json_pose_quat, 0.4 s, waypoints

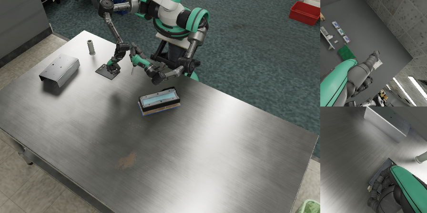R 583 -122 57, 8 25 -97, 22 -95 -22, 0, tips 19 42 105, 19 53 107, 7 45 63, -10 43 56, -22 42 51. L 586 84 394, -70 -63 34, -71 61 -35, 0, tips 66 -95 79, 22 -41 73, 5 -39 72, -11 -36 70, -29 -42 72. Base. Camera 1542 853 1349, -53 -35 -77, -54 84 -1
{"right": {"position": [0.583, -0.122, 0.057], "rotation": [0.119, -0.986, -0.107, -0.056], "gripper": 0.000, "thumb": [0.019, 0.042, 0.105], "index": [0.019, 0.053, 0.107], "middle": [0.007, 0.045, 0.063], "ring": [-0.010, 0.043, 0.056], "little": [-0.022, 0.042, 0.051]}, "left": {"position": [0.586, 0.084, 0.394], "rotation": [0.696, 0.101, -0.565, 0.431], "gripper": 0.000, "thumb": [0.066, -0.095, 0.079], "index": [0.022, -0.041, 0.073], "middle": [0.005, -0.039, 0.072], "ring": [-0.011, -0.036, 0.070], "little": [-0.029, -0.042, 0.072]}, "base": [0.000, 0.000, 0.000]}

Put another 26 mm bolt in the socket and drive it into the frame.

{"right": {"position": [0.609, -0.041, 0.088], "rotation": [0.279, -0.922, -0.238, -0.126], "thumb": [0.021, 0.057, 0.096], "index": [0.022, 0.038, 0.096], "middle": [0.007, 0.044, 0.063], "ring": [-0.011, 0.043, 0.056], "little": [-0.021, 0.042, 0.051]}, "left": {"position": [0.586, 0.087, 0.394], "rotation": [0.695, 0.101, -0.566, 0.431], "thumb": [0.064, -0.096, 0.079], "index": [0.022, -0.042, 0.071], "middle": [0.005, -0.041, 0.067], "ring": [-0.011, -0.038, 0.065], "little": [-0.029, -0.042, 0.071]}}
